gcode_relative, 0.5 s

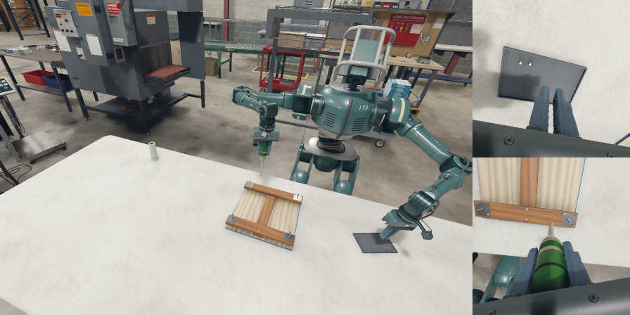R 364 -326 1013, 1 1 -100, 33 -94 0, 31. L 500 231 841, 0 -19 -98, 44 -88 17, 8. Base. Camera 1263 -159 1595, -78 -26 -56, -34 94 4

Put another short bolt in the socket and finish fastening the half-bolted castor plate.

T1 G91 G1 X-14.0 Y-60.8 Z-36.7 A-0.1 B0.1 C9.1 S0.0
T2 G91 G1 X9.6 Y29.7 Z-25.7 A9.2 B-0.3 C-10.1 S8.8
